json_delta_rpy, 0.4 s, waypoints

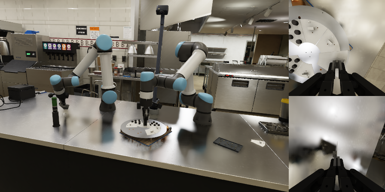R 242 -737 76, -53 -21 -82, -77 -29 57, 0. L 515 34 126, 1 2 -100, 95 31 1, 7. Camera 1476 230 532, -95 -21 -25, -23 97 5

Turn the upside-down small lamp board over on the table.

{"right": {"position": {"x": -0.8, "y": 0.2, "z": -1.5}, "rotation": {"roll": 0.1, "pitch": 0.3, "yaw": -0.1}, "grip": 0.00}, "left": {"position": {"x": -4.9, "y": -25.0, "z": -33.5}, "rotation": {"roll": 0.0, "pitch": 0.3, "yaw": -0.5}, "grip": 0.06}}
